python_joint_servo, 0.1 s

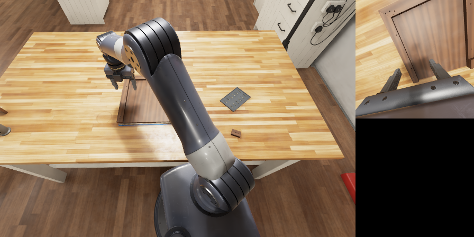R joints -27 55 57 1 69 41, 577 265 889, -2 1 -100, -25 -97 -1, 77. Torso joints 471. Base. Camera 8 140 1480, 50 -11 -86, -22 -98 0
arm.servo_j([-0.468, 0.952, 0.986, 0.010, 1.209, 0.711])
arm.gripper.move(0.077)
torso.move(0.471)
base.move(0.000, 0.000, 0.000)

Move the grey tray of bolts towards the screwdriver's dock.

arm.servo_j([-0.395, 0.896, 1.100, 0.013, 1.172, 0.706])
arm.gripper.move(0.080)
